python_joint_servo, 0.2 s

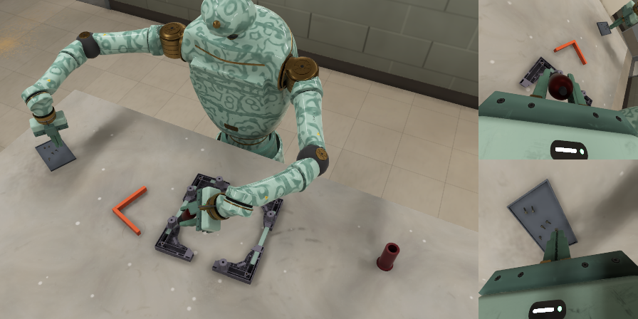R joints 98 69 -86 79 -125 104 107, 547 -500 54, 0 0 -100, -77 63 0, 2. L joints 89 31 -57 66 132 -89 -1, 677 121 163, 11 -75 -65, -84 -42 34, 32. Torso joints 184. Base. Camera 1201 548 1134, -60 -30 -74, -44 90 0
right.servo_j([1.718, 1.197, -1.508, 1.374, -2.175, 1.814, 1.864])
right.gripper.move(0.002)
left.servo_j([1.556, 0.546, -0.993, 1.153, 2.312, -1.562, -0.019])
left.gripper.move(0.032)
torso.move(0.184)
base.move(0.000, 0.000, 0.000)

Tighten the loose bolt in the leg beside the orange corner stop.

right.servo_j([1.717, 1.198, -1.508, 1.375, -2.175, 1.813, 1.864])
right.gripper.move(0.000)
left.servo_j([1.598, 0.545, -1.007, 1.178, 2.307, -1.579, 0.036])
left.gripper.move(0.022)
